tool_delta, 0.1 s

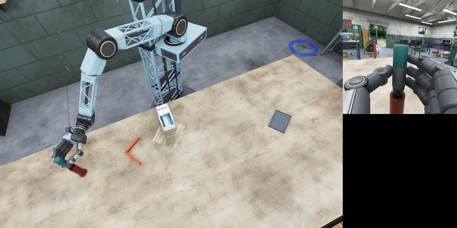R -629 790 285, -7 -7 -99, -100 -1 7, 25, tips 0 -26 175, 30 23 178, 0 23 178, -30 23 178. Base. Camera 970, -8 82 56, 100 10 0

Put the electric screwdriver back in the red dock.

R501499499500500500485t500521492i500487496m500487496r500486495 B500500500
